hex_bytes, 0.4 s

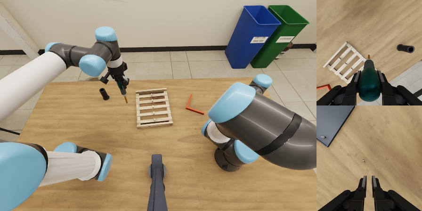R 514 765 435, 4 100 -4, -65 -1 -76, 12. L -205 570 500, -2 100 0, -79 -1 61, 37. Camera 850, 0 85 53, 100 0 0

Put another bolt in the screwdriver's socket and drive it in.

8EE78E86E7E968F19EDC0800800800800800800AE3
